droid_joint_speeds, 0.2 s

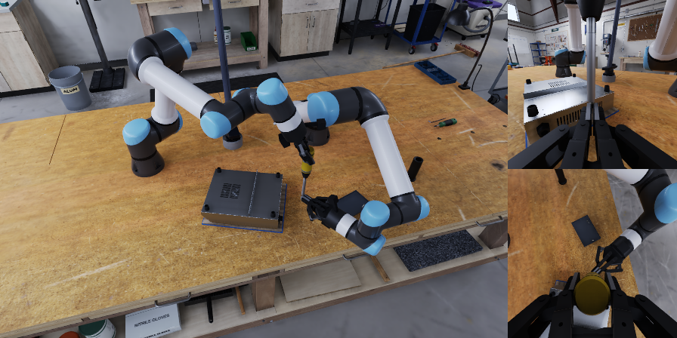R joints 36 22 78 120 71 -39, 519 171 317, 8 46 -88, 98 -20 -1, 36. L joints -2 54 67 32 60 0, 536 183 107, -85 -52 1, -52 85 0, 2. Camera 1235 -184 999, -71 17 -69, 25 97 -2

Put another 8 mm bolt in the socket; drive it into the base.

[0.00, -0.01, 0.04, 0.03, 0.00, 0.00, 0.69, 0.00, -0.01, 0.01, 0.02, 0.00, 0.01, 1.00]
